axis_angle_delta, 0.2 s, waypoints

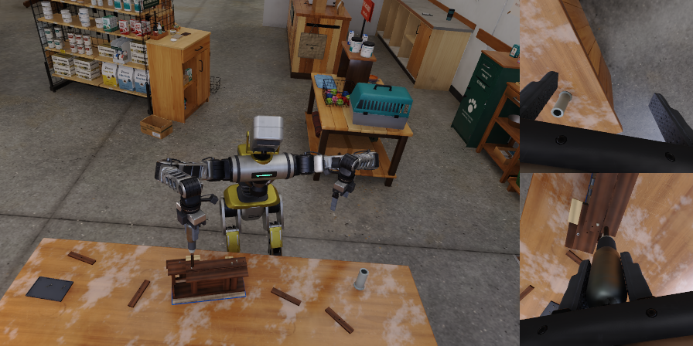R 477 -353 370, 0 -1 -100, 87 49 0, 34. L 300 301 300, 0 1 -100, -64 76 1, 110. Base. Camera 1449 -395 1346, -78 22 -58, 22 97 8

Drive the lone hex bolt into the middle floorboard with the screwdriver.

right position: -1.4 -1.0 -0.9; rotation: 0.05 -0.04 1.00 0.5; gripper: 2.4
left position: 0.0 0.0 0.0
base: 0.0 0.0 0.0
